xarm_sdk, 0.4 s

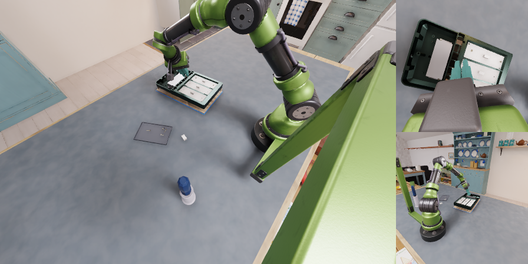R 491 23 109, 8 -51 -86, -78 -57 27, 6. Camera 27 448 533, 36 -41 -84, -75 -67 0
arm.set_servo_cartesian([491.2, 22.8, 108.5, 162.7, -26.4, -45.9])
arm.set_gripper_position(56)

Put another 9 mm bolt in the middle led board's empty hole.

arm.set_servo_cartesian([441.4, 13.1, 111.5, 165.2, -9.5, -23.1])
arm.set_gripper_position(2)
